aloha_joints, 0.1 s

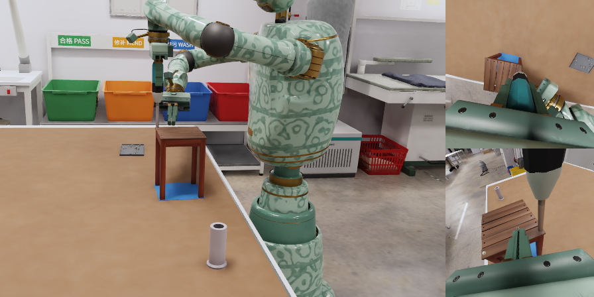R joints 82 29 -94 109 -116 28 -4, 446 87 220, 15 85 -50, 98 -18 0, 2. L joints 108 25 -84 90 -123 125 24, 492 97 351, -1 0 -100, 2 -100 0, 34. Torso joints 323. Base. Camera 620 1620 588, -21 -94 -28, -98 21 5
[1.893, 0.433, -1.463, 1.578, -2.154, 2.186, 0.424, 0.31, 1.429, 0.508, -1.634, 1.903, -2.032, 0.492, -0.070, 0.02, 0.323, 0.000, 0.000, 0.000]

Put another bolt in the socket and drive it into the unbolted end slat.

[1.890, 0.433, -1.466, 1.579, -2.156, 2.184, 0.425, 0.00, 1.403, 0.502, -1.636, 1.889, -2.049, 0.469, -0.071, 0.00, 0.323, 0.000, 0.000, 0.000]
